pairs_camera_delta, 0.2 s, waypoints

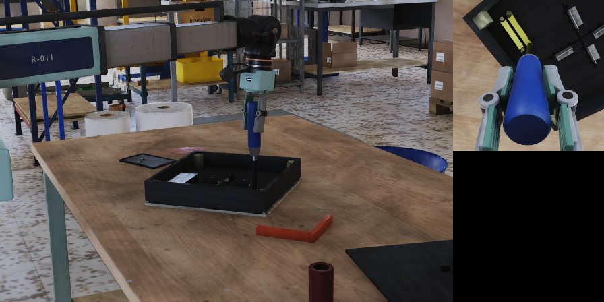R 65 -63 1821, -8 98 16, -61 -18 77, 31. Base. Camera 583, -2 -97 -25

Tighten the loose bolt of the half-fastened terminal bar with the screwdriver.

position x=+0 y=-5 z=-1 rotation rx=+0.8 ry=+0.0 rz=-0.1 grip=-10 | base forward=+0 left=+1 turn_left=+0.0
